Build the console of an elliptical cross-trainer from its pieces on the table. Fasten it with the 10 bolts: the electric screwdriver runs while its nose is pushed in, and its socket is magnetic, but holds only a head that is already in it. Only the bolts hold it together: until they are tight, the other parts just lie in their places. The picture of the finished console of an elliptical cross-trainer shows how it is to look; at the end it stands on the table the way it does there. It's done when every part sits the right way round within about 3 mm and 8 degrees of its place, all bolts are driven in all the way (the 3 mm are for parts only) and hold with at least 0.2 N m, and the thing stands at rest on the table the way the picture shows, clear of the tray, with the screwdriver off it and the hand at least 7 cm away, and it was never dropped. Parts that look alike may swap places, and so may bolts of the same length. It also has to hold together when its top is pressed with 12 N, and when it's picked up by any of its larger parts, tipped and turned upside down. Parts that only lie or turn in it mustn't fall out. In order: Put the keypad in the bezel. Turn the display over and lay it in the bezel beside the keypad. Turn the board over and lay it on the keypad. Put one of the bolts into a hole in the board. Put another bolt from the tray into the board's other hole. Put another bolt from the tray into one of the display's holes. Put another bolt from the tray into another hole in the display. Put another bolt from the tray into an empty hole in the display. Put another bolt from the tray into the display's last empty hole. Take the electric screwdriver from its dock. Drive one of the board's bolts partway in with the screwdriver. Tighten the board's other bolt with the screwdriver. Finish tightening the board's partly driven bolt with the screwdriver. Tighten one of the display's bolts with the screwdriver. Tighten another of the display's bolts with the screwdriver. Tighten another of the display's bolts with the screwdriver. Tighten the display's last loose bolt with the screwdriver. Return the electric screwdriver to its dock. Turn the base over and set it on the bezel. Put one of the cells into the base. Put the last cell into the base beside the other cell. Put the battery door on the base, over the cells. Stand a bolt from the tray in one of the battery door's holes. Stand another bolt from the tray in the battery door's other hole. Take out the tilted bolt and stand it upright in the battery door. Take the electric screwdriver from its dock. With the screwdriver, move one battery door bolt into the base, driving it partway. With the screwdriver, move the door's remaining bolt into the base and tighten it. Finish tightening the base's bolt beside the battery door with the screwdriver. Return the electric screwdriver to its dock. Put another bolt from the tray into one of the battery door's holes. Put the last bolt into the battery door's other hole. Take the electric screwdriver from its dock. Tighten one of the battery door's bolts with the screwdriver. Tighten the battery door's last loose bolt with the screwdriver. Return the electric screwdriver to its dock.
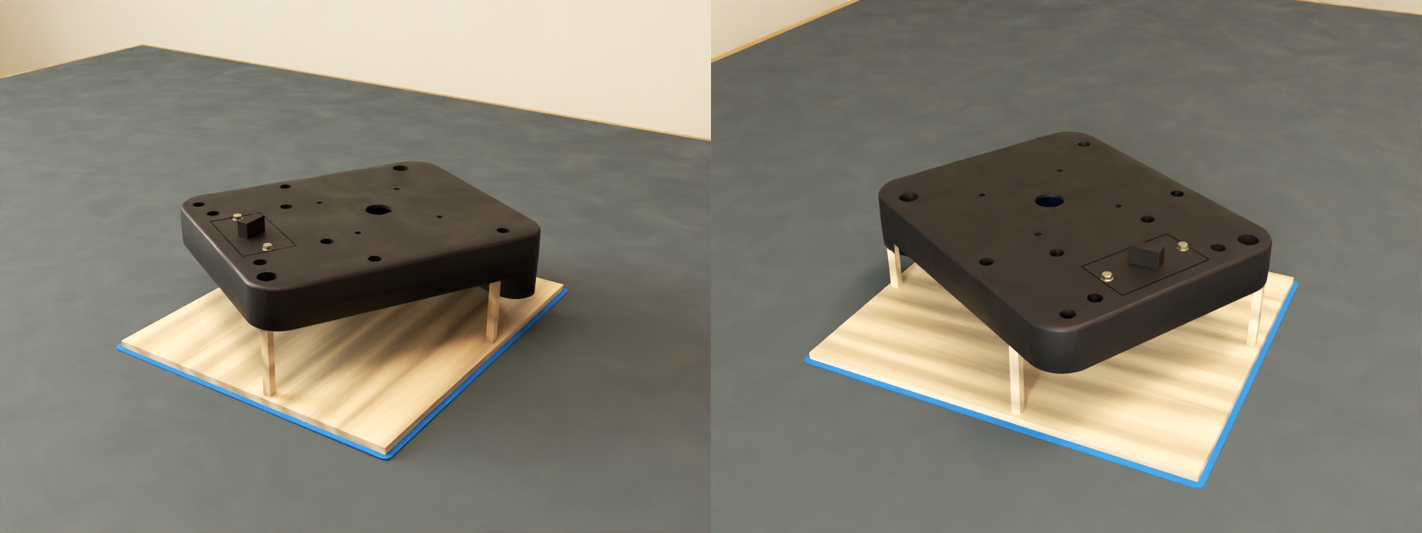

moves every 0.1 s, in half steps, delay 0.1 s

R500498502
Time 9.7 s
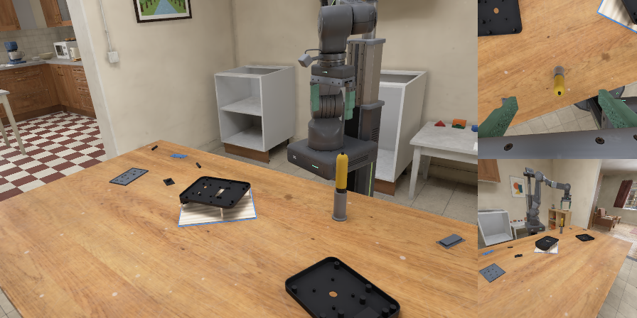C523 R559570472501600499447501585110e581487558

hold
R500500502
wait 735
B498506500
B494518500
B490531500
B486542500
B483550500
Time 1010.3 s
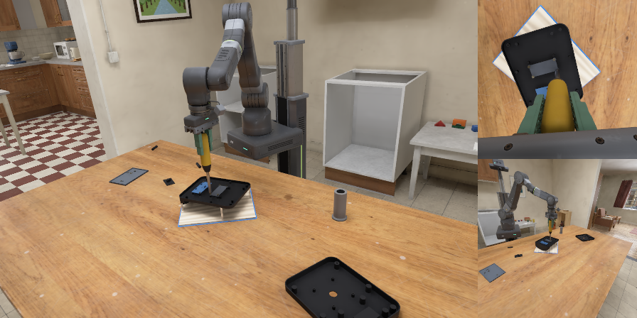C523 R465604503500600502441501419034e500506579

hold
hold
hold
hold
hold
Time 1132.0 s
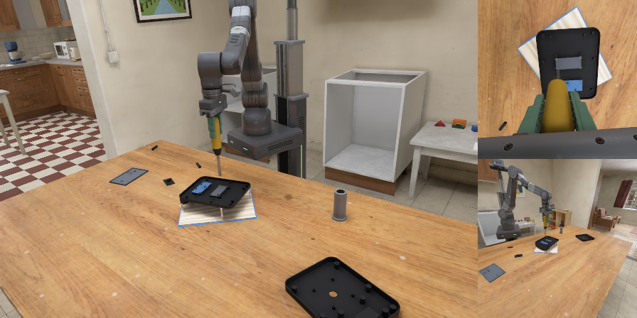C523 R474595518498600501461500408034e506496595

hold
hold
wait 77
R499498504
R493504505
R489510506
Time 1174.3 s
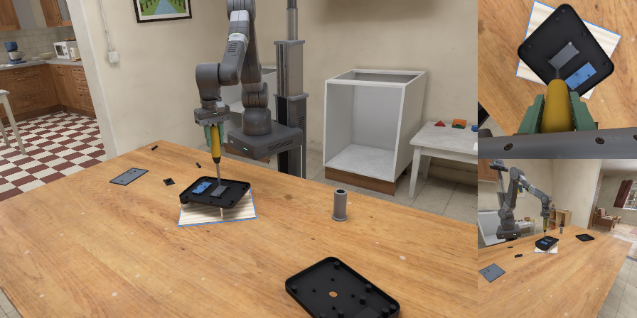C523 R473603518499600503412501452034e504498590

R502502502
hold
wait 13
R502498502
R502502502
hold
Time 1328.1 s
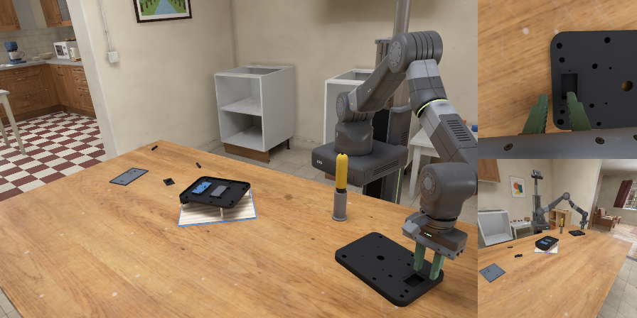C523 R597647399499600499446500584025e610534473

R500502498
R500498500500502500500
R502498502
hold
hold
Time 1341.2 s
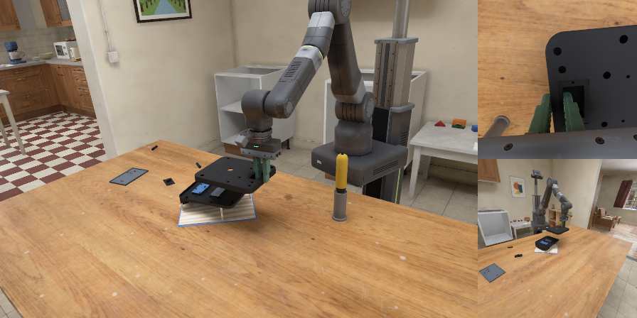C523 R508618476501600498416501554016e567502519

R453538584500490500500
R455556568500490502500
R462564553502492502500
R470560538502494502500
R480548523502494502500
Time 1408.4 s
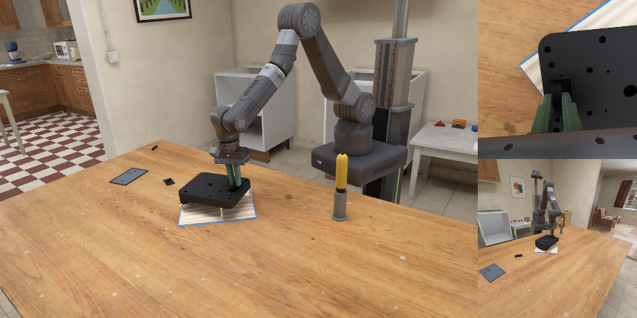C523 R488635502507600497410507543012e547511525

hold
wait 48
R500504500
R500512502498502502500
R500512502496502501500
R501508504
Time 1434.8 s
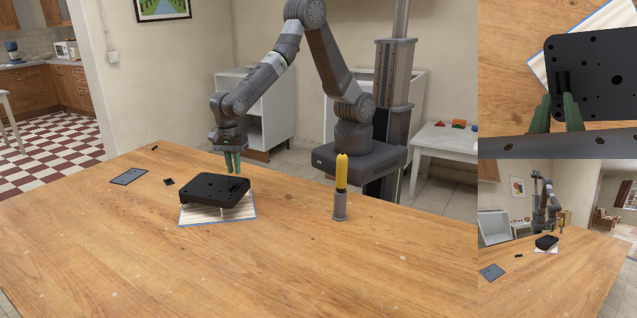C523 R488624502506600494410508543016e552506529

hold
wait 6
B501496500
B504489500
B507480500
B509472500
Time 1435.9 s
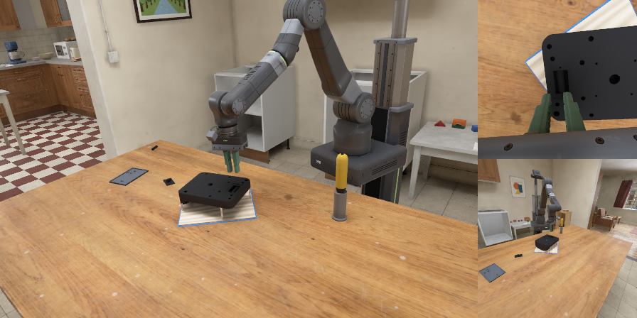C523 R487623503506600494410508543016e550505530

B511465500
B513459499
B515453499
B517448500
B519443500
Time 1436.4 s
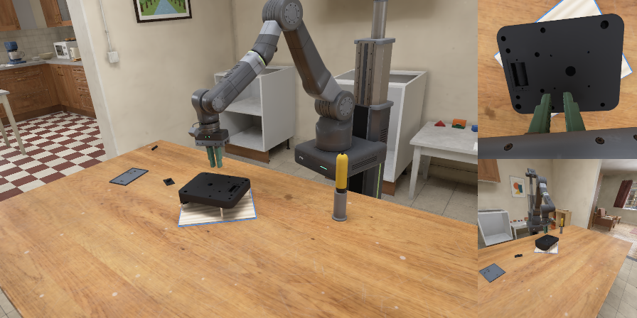C523 R470623518506600494410508543016e534506544

B520439500
B521437499
B521435499
B521435500
B521435500
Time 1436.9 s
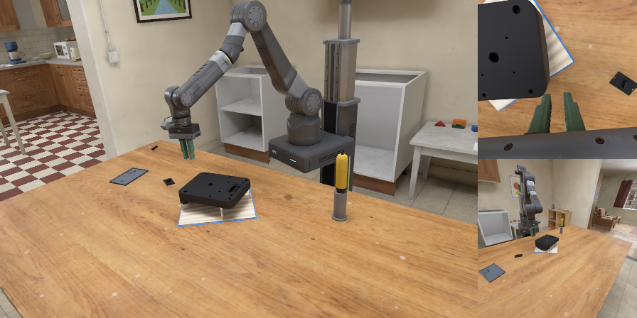C523 R442623541506600494410508543016e506505568

B521436499
B520439499
B519443500
B517447500
B516451500
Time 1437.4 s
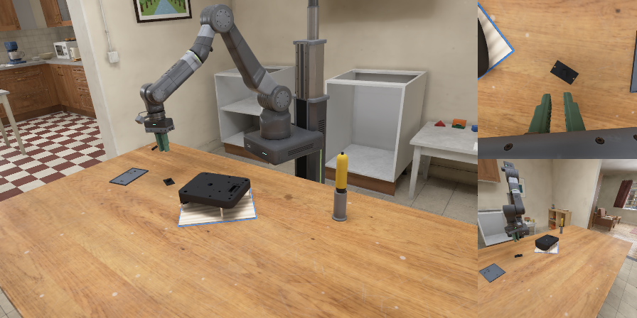C523 R414623565506600494410508543016e479505592

B514457500
B512464500
B509471499
B507479499
B504487500
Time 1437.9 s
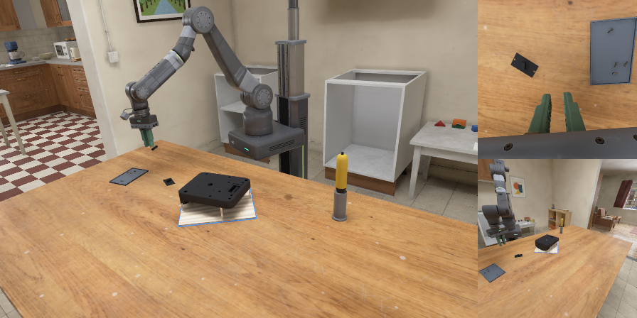C523 R396623581506600494410508544016e461505607

B502494500
hold
hold
hold
hold
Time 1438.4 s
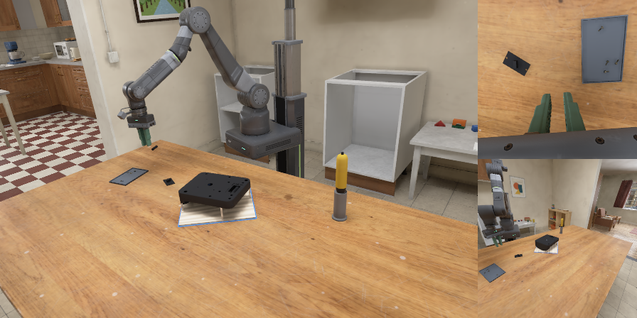C523 R394623583506600494410508544016e458505610

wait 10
R502496500
R502490500
R504482503500500500512
R501478504
R498480514500498500500
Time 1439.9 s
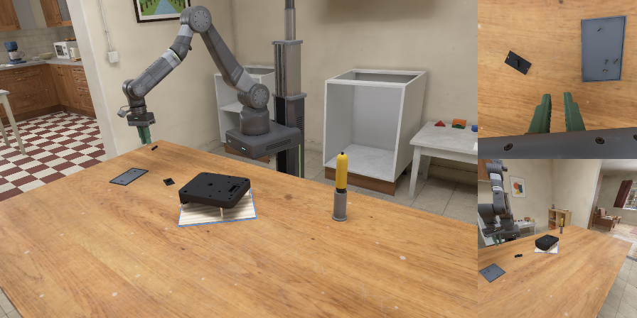C523 R394621583506600494410508544016e459505610

R491492545500496502500
R485502575502496502500
R482506588502496502500
R482510590502496502500
R480512592502496502500
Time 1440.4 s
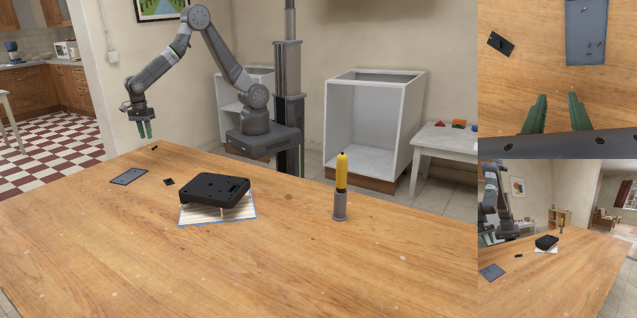C523 R390620600505600495409506541028e458503617

R478514594502496500500
R478516592502496500500
R480518590502496502500
R478516592502496502500
R476516593502496502500
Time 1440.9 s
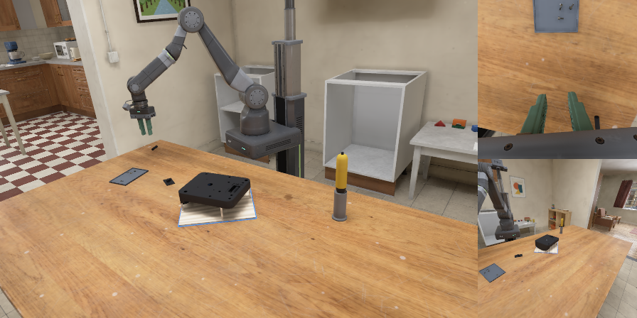C523 R383625626504600496407505537028e451504627

R478522594502496502500
R480526590502496502500
R485532587502496502500
R489536583502494502500
R490546575502494502500
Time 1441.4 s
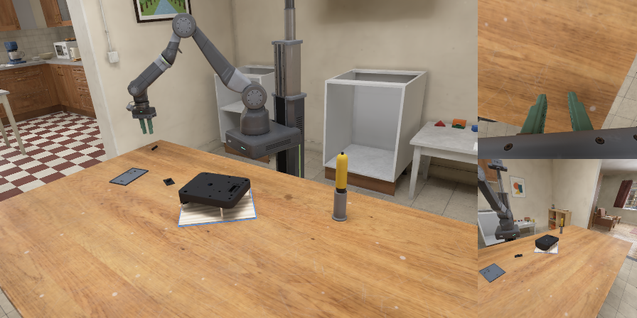C523 R377633651502600497406503533028e443509639

R488554565504496503500
R488552549504496503500
R493542533
R497526520
R498514512500500502500
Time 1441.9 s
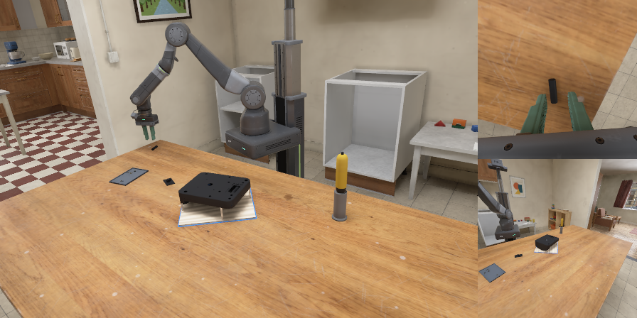C523 R374646665501600498405502530028e433518647

hold
R502500500
hold
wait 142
R506504501
R514520502
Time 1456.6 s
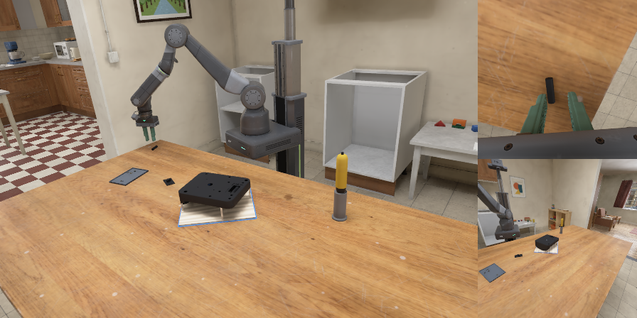C523 R373647666500600498404501530028e432520648

R520534503
R518536503
R512532502500502502500
R506524499
R502514498500500500500
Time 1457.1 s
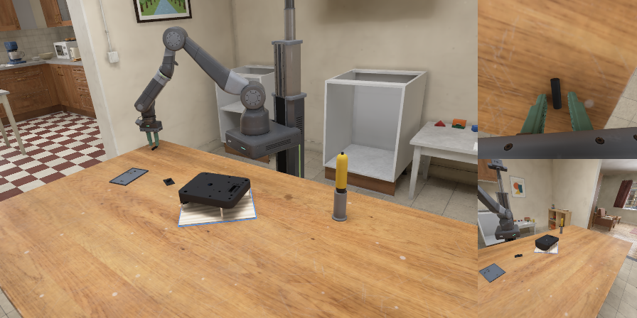C523 R377656667500600498405501530028e429523648

R500506498
hold
hold
R502496500500500500497
hold
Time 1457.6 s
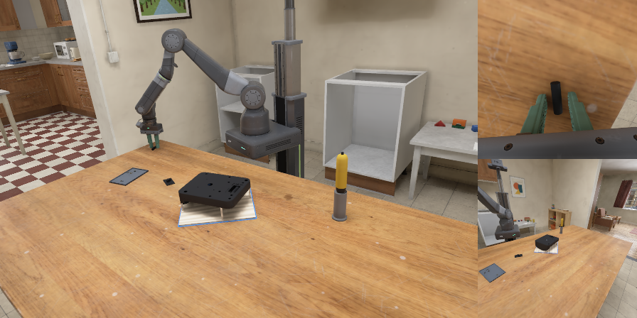C523 R377658667500600498405501530028e428524648

hold
hold
hold
R502498498500500500497
hold
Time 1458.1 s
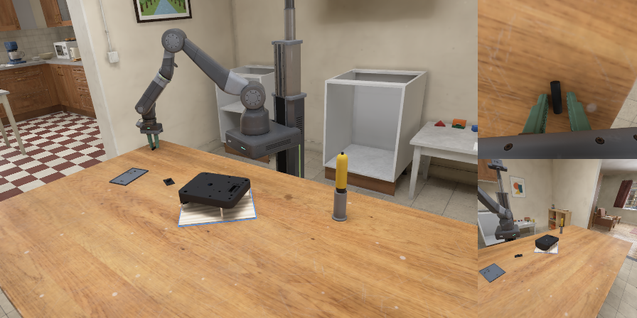C523 R377658667500600498405501530022e428524649

R502498498500500500497
hold
R502500500500500502497
hold
R502498500500500500497
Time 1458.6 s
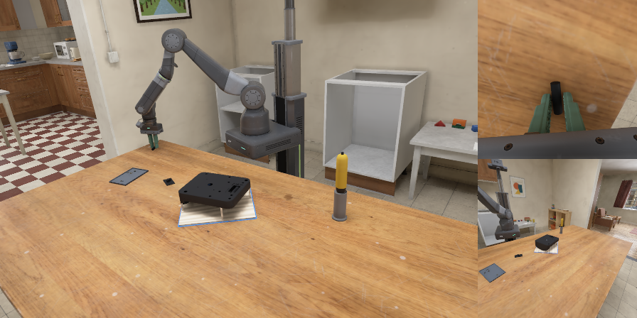C523 R377658667500600498405501530016e428524648

hold
R502498498500500500497
hold
R502498500500500500497
hold
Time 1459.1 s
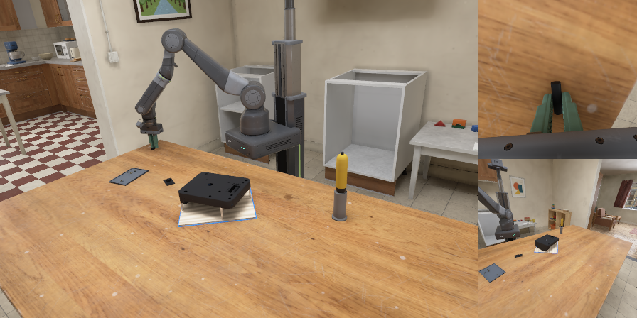C523 R377658667500600498405501530012e428524648

hold
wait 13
R502494498
R504486499
R505476497
R505470495
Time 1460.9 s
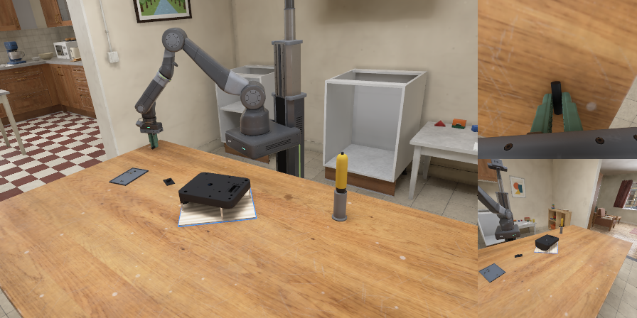C523 R377656667500600498405501530012e429524648

R511462483
R521450467502502502500
R536444447
R545446428500502500500
R551454419500502500500
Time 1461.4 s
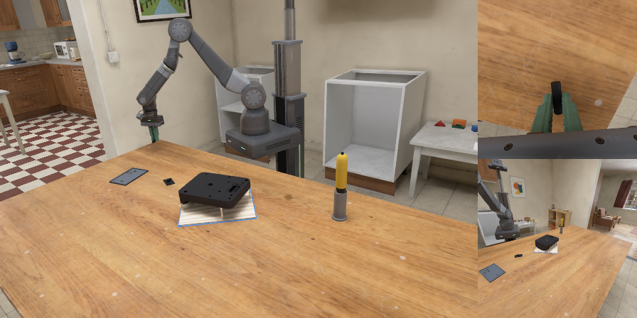C523 R383644658499600498405500531012e438514644

R555462419500502500500
R559474418500502500500
R564484415500502502500
R562488414
R557490416500502500500
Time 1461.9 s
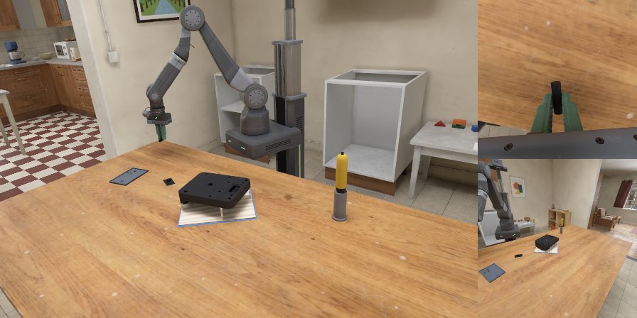C523 R399636634498600499406499533012e452503631

R554492413500502500500
R556492411500502500500
R558492414
R559490416500502500500
R559490416
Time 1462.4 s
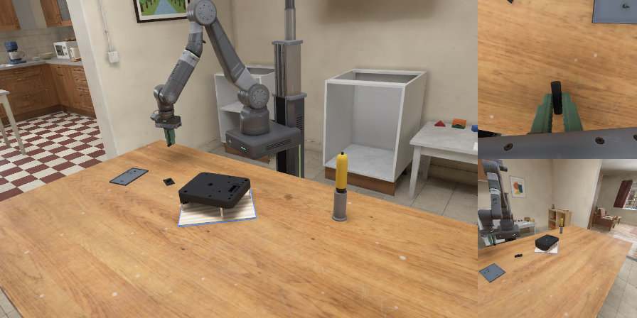C523 R414634610498600500406498535012e464499619

R559492416498502502500
R559492416
R560490414500502500500
R556488411500502500500
R556490413
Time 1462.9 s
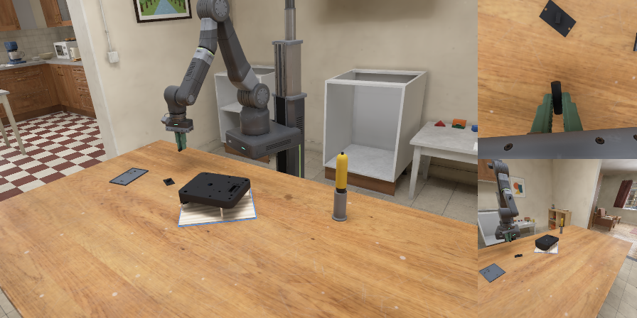C523 R431632586497600501407497537012e477496609

R555492415498502500500
R555494417
R553496417500502500500
R552496413
R552494413500502500500
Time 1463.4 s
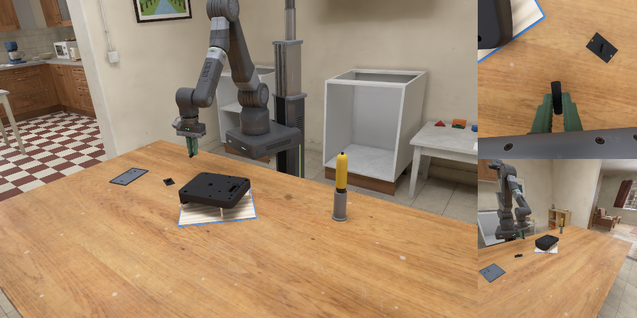C523 R446630563496600501408496538012e487497600

R555490417
R557488418498502500500
R557490420
R555492417500502500500
R558492414
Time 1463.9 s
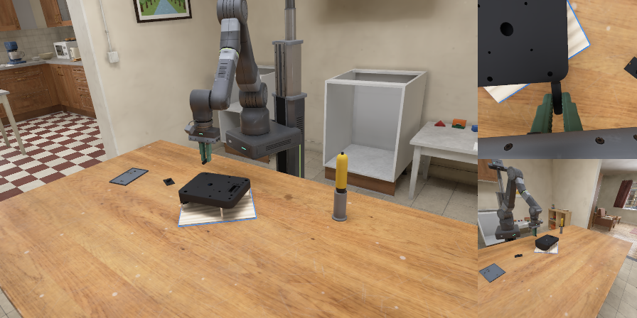C523 R462628539496600502408496540012e496500591

R558494414500502500500
R554498415
R551504419500502502500
R553508421
R549516431
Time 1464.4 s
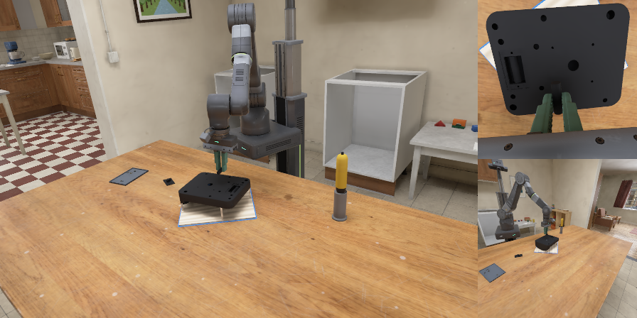C523 R478628515495600503409494542012e504507579

R538526447498502500500
R523526469
R508520489
R502512500
hold
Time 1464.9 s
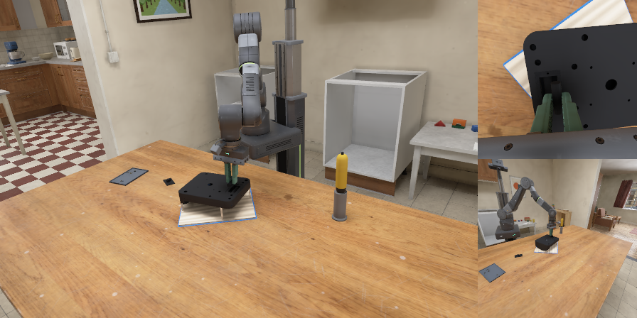C523 R485634505495600503410494543012e508514569

R500500502
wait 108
R502500502
R504506499
R505512497
R502510498
